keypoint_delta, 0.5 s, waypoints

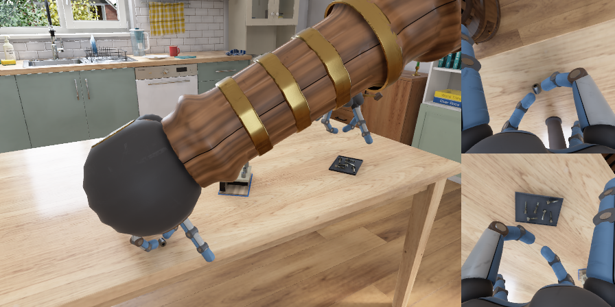R 404 395 1176, 0 100 0, -93 0 -38, 24, tips 0 -22 163, 144 0 159, 0 22 163, -144 0 160. L -170 515 682, 0 100 0, -52 0 -85, 24, tips 0 22 163, 146 0 157, 0 -22 163, -144 0 159. Base. Camera 524, 0 38 93, 100 0 0

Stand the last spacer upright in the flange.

R500500500496500498504500502t500501500i502500498m500500500r497500497 L502512499500499505496500497t500497499i499500500m500503499r498500498 B500500500
